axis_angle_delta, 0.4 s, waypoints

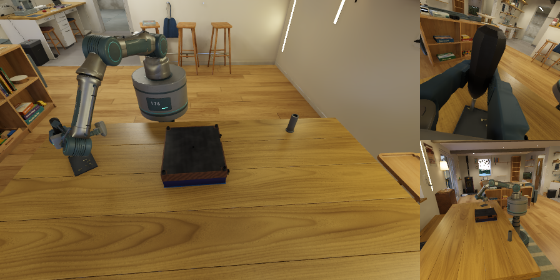R 503 -370 909, -72 -64 -25, -65 75 -6, 31. Base. Camera 1224 226 1467, -74 7 -67, 7 100 2

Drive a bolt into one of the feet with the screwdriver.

position: -1.2 -0.7 0.9; rotation: 0.79 -0.16 -0.60 7.6; gripper: 0.0
base: 0.0 0.0 0.0
